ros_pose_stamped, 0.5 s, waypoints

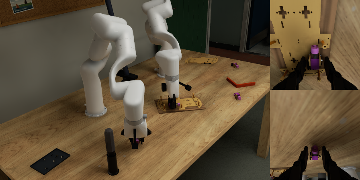R 468 -423 45, -22 26 -94, -76 -65 0, 36. L 385 -40 42, -1 1 -100, 75 -67 -1, 50. Camera 1227 -1187 815, -63 64 -44, 73 68 -6
right_pose: {position: {x: 0.4675, y: -0.4231, z: 0.0454}, orientation: {x: -0.894, y: 0.414, z: 0.158, w: 0.072}}
right_gripper: {position: 0.0364}
left_pose: {position: {x: 0.3852, y: -0.0399, z: 0.0418}, orientation: {x: -0.913, y: -0.409, z: 0.000, w: 0.006}}
left_gripper: {position: 0.0497}

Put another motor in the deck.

right_pose: {position: {x: 0.4635, y: -0.4187, z: 0.0314}, orientation: {x: -0.896, y: 0.408, z: 0.159, w: 0.071}}
left_pose: {position: {x: 0.3862, y: -0.0392, z: 0.0429}, orientation: {x: -0.913, y: -0.409, z: 0.000, w: 0.006}}
